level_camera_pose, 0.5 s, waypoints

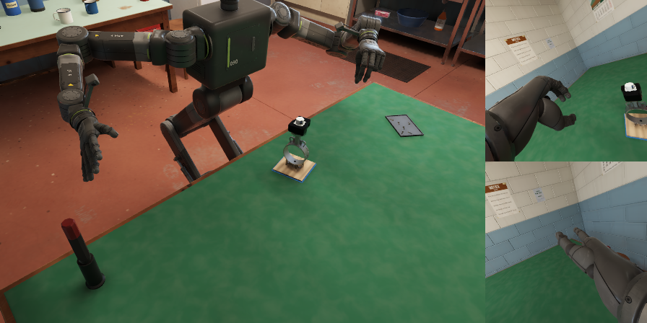R -285 548 683, 85 46 -24, -10 -29 -95, 48, tips 68 88 87, 34 146 93, 6 155 101, -23 147 95, -49 124 82. L 383 539 1068, -21 81 -55, -2 56 83, 36, tips 15 -21 125, 24 -72 125, 6 -72 125, -10 -40 66, -21 -39 60. Base. Camera 835, 0 64 77, 100 0 0
R429637421585546476490471405048t500500500i500500500m500500500r500500500l500500500 L596635517479581445498556583036t500500500i500500500m500500500r500500500l500500500 B500500500

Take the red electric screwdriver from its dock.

R400640407594516468472480406048m500502497r500501498l500501500 L615636527500568427447562558036
